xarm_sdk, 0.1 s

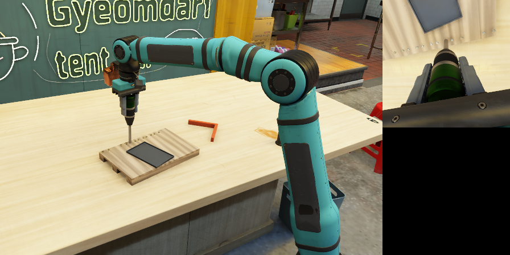R 772 241 166, 1 0 -100, -11 99 0, 38. Base. Camera -257 784 725, 68 -56 -47, -60 -80 7
arm.set_servo_cartesian([772.2, 241.2, 166.3, 180.0, 0.6, -173.6])
arm.set_gripper_position(291)
base.move(0.0, 0.0, 0.0)

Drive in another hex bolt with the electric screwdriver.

arm.set_servo_cartesian([772.2, 241.1, 161.5, 180.3, 0.4, -173.6])
arm.set_gripper_position(168)
base.move(0.0, -0.1, 0.0)
